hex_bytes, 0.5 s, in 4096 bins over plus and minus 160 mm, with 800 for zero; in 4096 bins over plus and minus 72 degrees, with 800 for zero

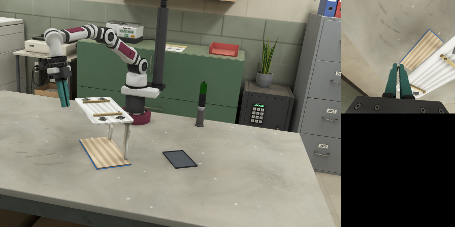R -356 446 1337, 22 96 -16, 57 0 82, 6. Camera 669, 3 32 95, 100 -9 0

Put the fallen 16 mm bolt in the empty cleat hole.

6B47B178D8529C1763FF4
